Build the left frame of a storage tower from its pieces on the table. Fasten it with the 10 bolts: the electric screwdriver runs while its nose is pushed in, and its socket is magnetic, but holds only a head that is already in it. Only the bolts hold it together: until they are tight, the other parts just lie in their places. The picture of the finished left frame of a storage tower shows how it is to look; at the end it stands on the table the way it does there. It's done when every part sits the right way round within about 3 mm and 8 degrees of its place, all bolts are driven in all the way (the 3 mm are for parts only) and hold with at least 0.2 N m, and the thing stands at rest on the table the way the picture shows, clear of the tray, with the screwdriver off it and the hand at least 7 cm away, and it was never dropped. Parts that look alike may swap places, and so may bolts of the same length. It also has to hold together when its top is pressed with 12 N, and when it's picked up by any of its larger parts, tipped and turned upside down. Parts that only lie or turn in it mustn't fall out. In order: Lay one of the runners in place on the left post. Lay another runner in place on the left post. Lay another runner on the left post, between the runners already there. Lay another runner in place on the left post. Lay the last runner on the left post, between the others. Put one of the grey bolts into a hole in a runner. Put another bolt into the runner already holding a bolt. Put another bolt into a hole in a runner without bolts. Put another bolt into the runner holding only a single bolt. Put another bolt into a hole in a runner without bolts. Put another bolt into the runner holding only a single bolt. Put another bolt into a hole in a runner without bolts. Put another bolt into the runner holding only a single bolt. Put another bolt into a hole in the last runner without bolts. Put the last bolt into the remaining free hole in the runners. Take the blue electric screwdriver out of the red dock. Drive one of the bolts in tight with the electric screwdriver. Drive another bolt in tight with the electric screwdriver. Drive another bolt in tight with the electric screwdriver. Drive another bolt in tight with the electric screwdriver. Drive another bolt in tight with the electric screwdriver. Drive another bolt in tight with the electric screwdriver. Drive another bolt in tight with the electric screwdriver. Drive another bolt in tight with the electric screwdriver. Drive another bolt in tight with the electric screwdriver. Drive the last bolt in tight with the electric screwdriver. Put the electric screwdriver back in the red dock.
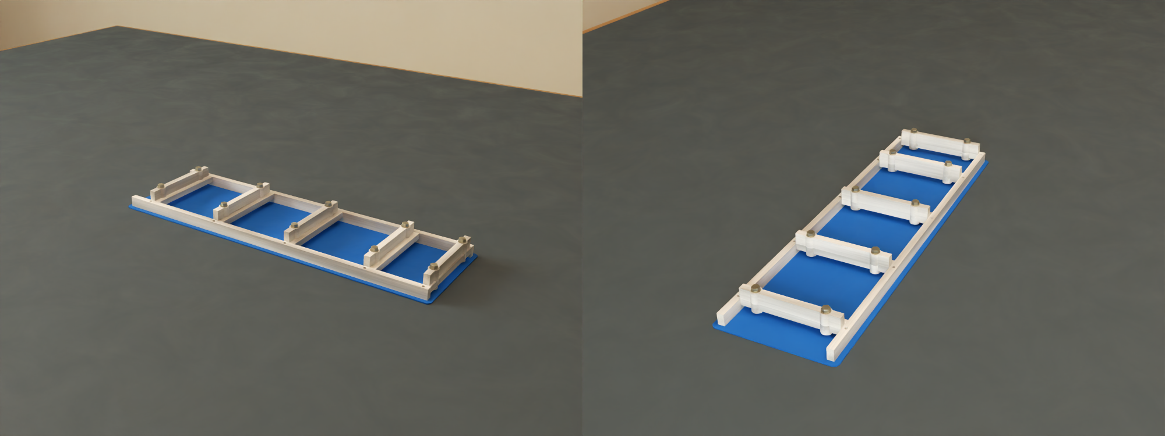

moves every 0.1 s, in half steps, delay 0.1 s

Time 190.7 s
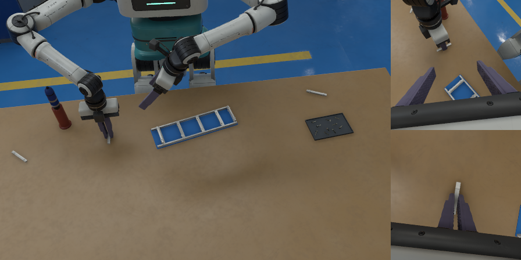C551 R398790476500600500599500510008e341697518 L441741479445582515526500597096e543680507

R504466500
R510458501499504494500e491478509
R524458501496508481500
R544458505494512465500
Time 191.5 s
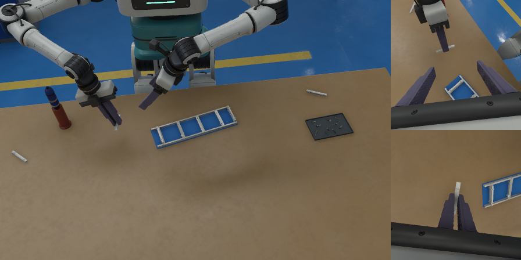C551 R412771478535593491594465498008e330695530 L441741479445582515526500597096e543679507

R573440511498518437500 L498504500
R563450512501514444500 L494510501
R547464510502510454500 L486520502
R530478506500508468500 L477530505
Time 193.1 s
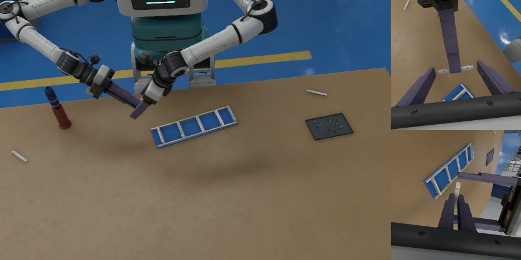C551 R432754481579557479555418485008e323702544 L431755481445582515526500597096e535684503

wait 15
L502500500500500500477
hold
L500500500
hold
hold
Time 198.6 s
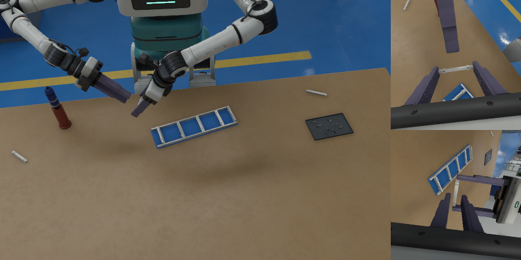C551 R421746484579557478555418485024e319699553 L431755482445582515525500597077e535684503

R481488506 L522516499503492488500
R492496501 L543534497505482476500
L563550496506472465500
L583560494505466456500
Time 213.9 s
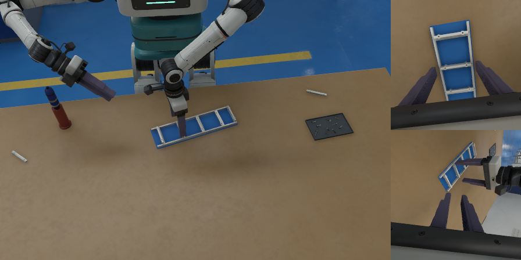C551 R408745483574564480556424467024e317698559 L464779479499600500469499595090e523673503

R413512471540534515500 L466432500504526529500
R408516474540538517500 L454414500503534537503
R408520474538540517500 L446408499501538542500
R409522472536540519503e504490480 L444410499500538544500
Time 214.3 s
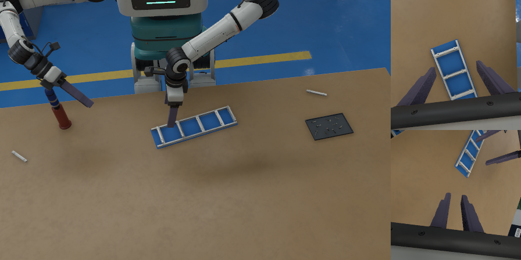C551 R389748477562577483550446432027e318697558 L455763479476597506492492599095e534672505

R409524470534542518495 L446416495497536542500
R411528471532544518500 L450424494495530538503
R411534471530544520500 L462440497496524532500
R411540469528544522504 L474456499495518524500
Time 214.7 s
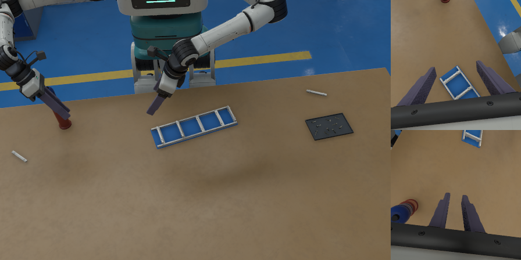C551 R369754471546588488528472408027e319695553 L444745479451586513519496598093e542677506

R409544468526546521500e515494464 L484476500496510514500
R407548468524548521500 L492490501
R405554470519550523500
R405558474517550524500 L500502500
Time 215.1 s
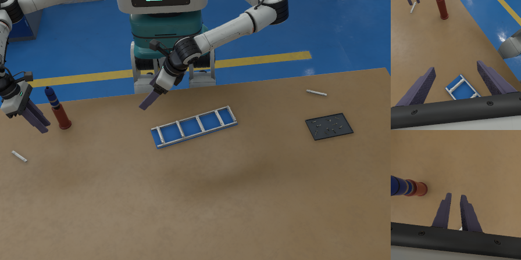C551 R346765463527596493491495400021e323695543 L441741479445582515526500597096e543679506

R407558470515550524500 L498498500
R411558467513548524500
R421556472511546524500e530508451
R430550479507540521500
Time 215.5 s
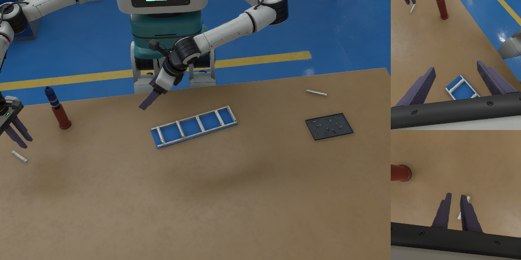C551 R328776458511599498460503409021e327698535 L441740479445582514526500597096e543678506

R448540483502528516500
R469538490501516510500
R487536494499508506500
R497530496
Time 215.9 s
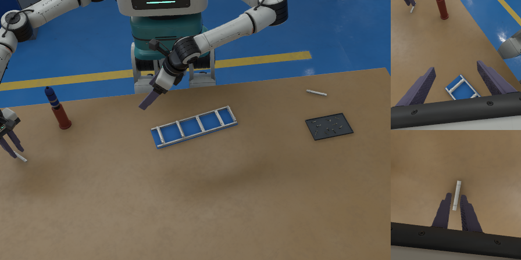C551 R319786455501600500443501418021e333700528 L441740479445582514526500597096e543680506

R500520500
R502512500
R500508500500500500500
R500506498
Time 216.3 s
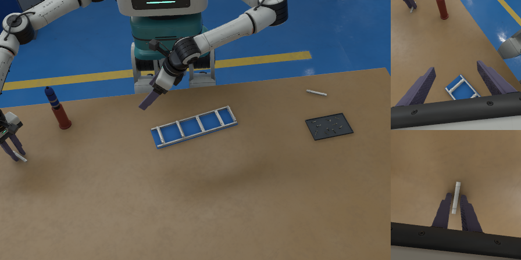C551 R318790455500600500442500418021e334703527 L441740479445582515526500597096e543680506

hold
hold
R500500500
R500502500
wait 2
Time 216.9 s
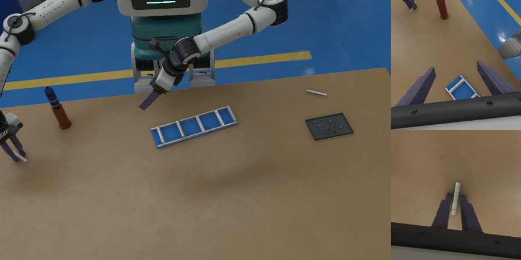C551 R318790455500600500442500418021e334703526 L441740479445582515526500597096e543680506

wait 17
R500500500500500500479
hold
hold
hold
hold
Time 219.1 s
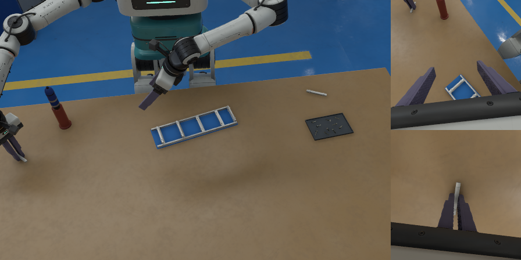C551 R319790455500600500442500418008e334703526 L441740479445582515526500597096e543680506

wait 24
R500498500
R500492500
R502482500
R502470500
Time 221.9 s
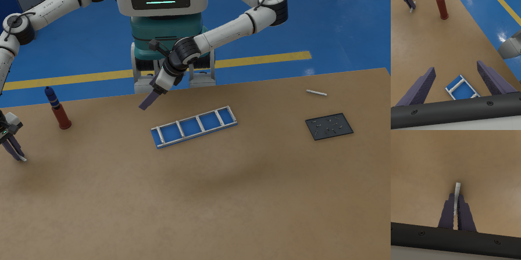C551 R319789455500600500442500418008e334703527 L441740479445582515526500597096e543680506

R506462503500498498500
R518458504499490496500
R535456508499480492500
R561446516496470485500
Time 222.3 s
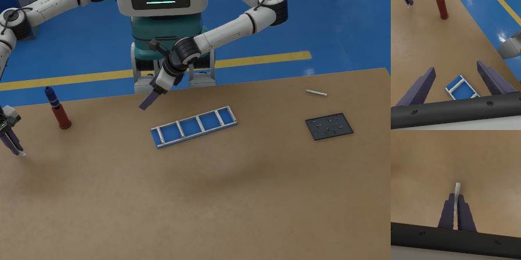C551 R323779456503600499449501414008e330698530 L441740479445582515526500597096e543680506

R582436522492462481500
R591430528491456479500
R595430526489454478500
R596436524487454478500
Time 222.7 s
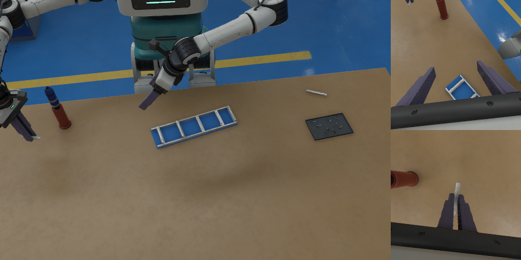C551 R339766460516599495474499403009e325695538 L441740479445582515526500597096e543680506

R596442524487454478500
R596448524485454478500e489490523
R598452524480454479500
R598460522478456481500
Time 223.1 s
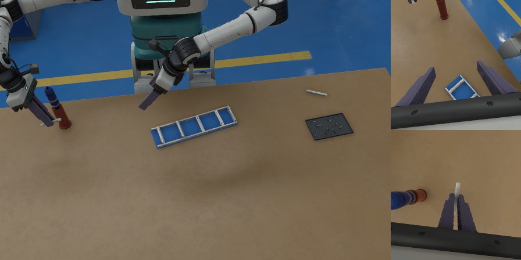C551 R360754465533594491508488401008e322693544 L441740479445582515526500597096e543679506

R596472522478458481500
R595478518474458481500
R595484518472460480500 L500500500
R594494522472460482500
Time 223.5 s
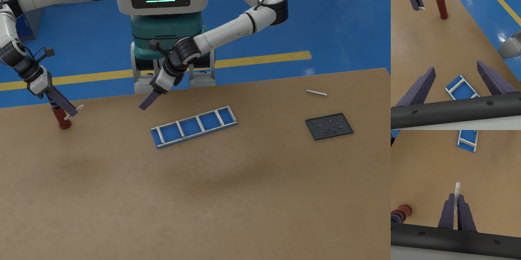C551 R384747470550585486538464415008e320694549 L441740479445582515526500597096e543679506

R594500524470460482500
R596506524468462482500
R596510522466464484500
R596514522464466485500e503510494
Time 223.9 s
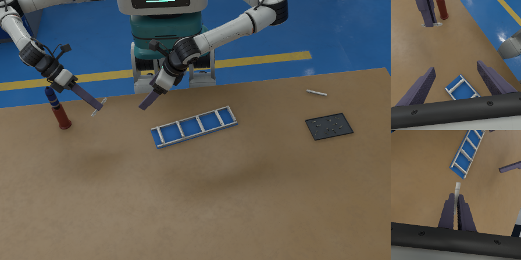C551 R403748475563576484553443437008e320696549 L441740479445582515526500597096e543679506

R596520522464468485500
R590520521464472485500 L498504500
R582520520468474486500 L496508501
R563516516473480491500 L487516504
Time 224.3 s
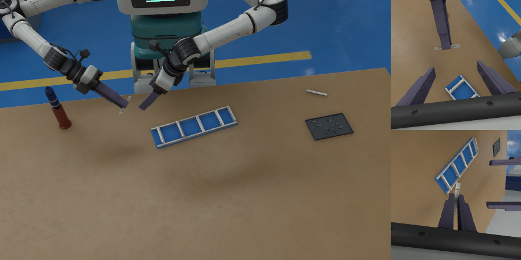C551 R423752479575564480557424469008e321700547 L441741479445582515526500597096e543679506

R543514511479486493500e505510489 L479526505
R523508509486492496500 L473534507
R510502503 L473540509
L475538507
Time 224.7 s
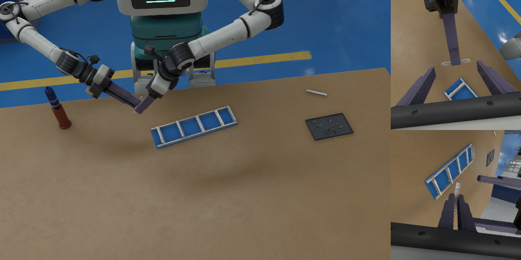C551 R432754482579558479556418485008e323703544 L435748481445582515526500597096e539683504

R502500500 L479532505
L485524504
L490518503
L494510501
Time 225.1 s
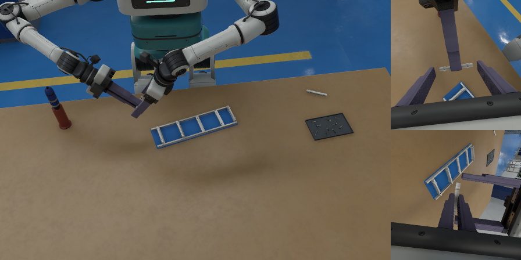C551 R432754482579558479556418485008e323703544 L432754481445582515526500597096e536685503

L496504500
hold
hold
hold
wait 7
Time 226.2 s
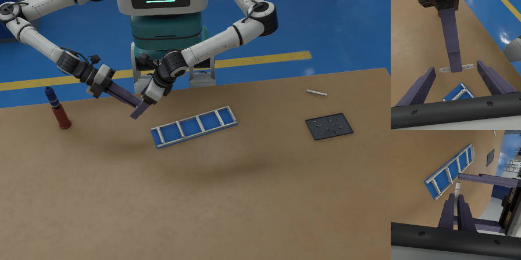C551 R432754482579558479556418485008e323703544 L431755481445582515526500597096e535686502

hold
hold
hold
hold
hold
hold
hold
hold
hold
L500500500500500500477
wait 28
R502500502500498498516
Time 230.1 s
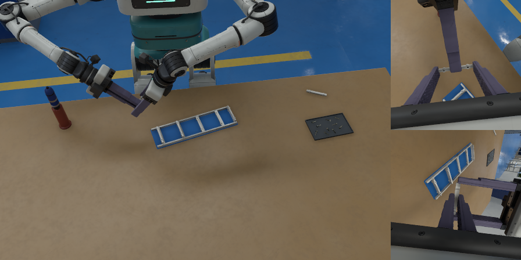C551 R432754481579558479556418485008e323703544 L431755482445582515526500597077e535686502

hold
R502500502500500500500
hold
R498500500
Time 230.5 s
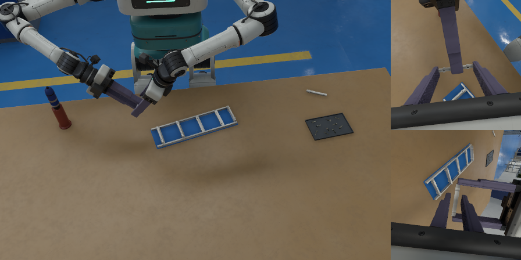C551 R432754482579557479556418485024e323703544 L431755481445582514526500597077e535686502

R486492502
R473480505
R452464510
R436450514
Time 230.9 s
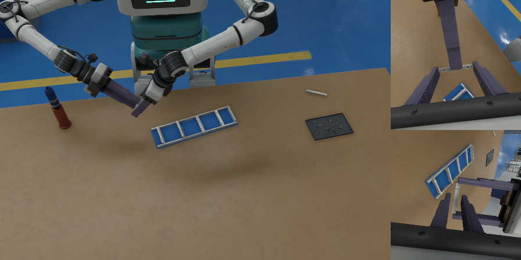C551 R429752482579558479556418485024e321702547 L431755481445582515526500597077e535686502

R448458514 L504502500500498498500
R470476510 L512504501500496496500
R485490504 L534512504503494492500
R492496501 L558522507504490484500
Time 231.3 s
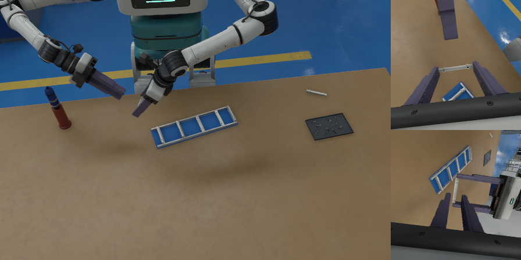C551 R419744485579557479556418485024e318698557 L432755482446583514524500597077e536685503

L579528510505484478500
L591532513505480474500
L597536516505480472500
L595536518503480472500e528468522
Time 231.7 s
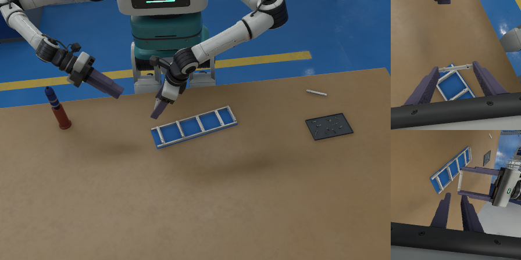C551 R417744485579557479556418485024e318698558 L448761484457590511512494599077e544681506

R500500500 L596536520503478472500
L600538521502476472500
R500498500 L602538519502478472500
L602536519499478474500
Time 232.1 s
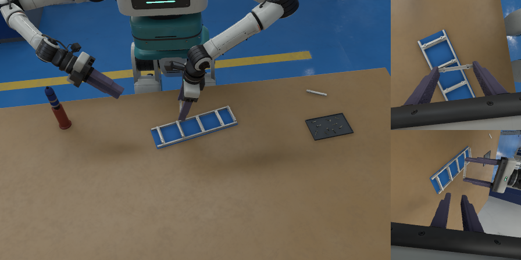C551 R417743486579557479556418485024e318699558 L470769488474596506493492599077e551675511

L601534517499478474500e532498520
L597532514497478475500e536514519
L581532512497480477500e532524516
L561532510498484484500e525530511
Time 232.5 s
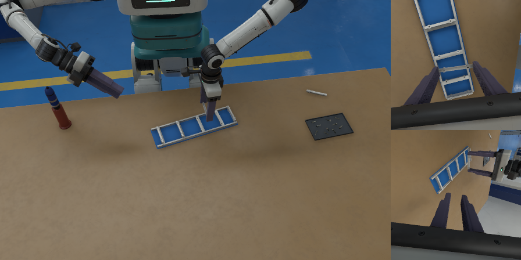C551 R417743485579557479555418485024e318698558 L492777491492600502475496597077e559675516

L538530505499492490500e516534504
L518530500499496494500
L506526499
L500518498
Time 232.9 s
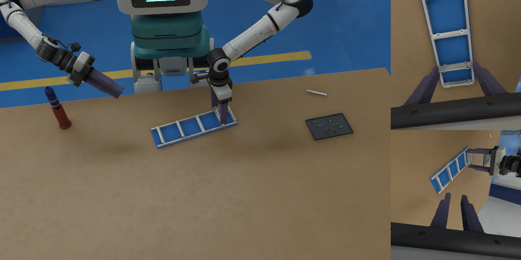C551 R418743486579557479556418485024e318697558 L502784492501600501467500595077e563681517

L498510498
L498506500
L500504500
L500504500
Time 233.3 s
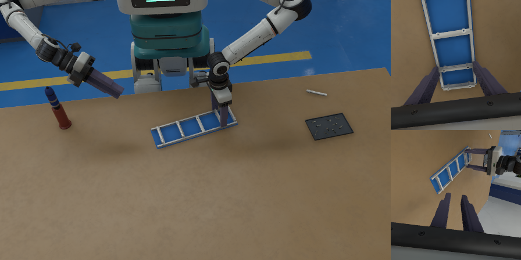C551 R417743485579557479556418485024e318697558 L502786492501600500467500594077e562683517

hold
L500502502
L500502502
hold
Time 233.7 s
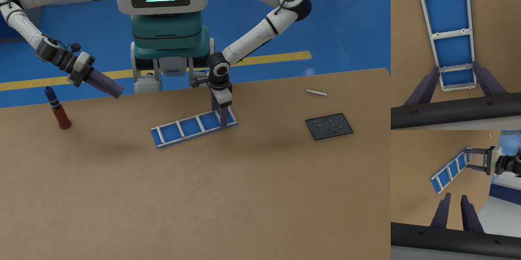C551 R417743485579557479556418485024e318697558 L502787492501600500467500594077e562683516

L500502500
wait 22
L500502500500500500514
L500502500500500500513
hold
hold
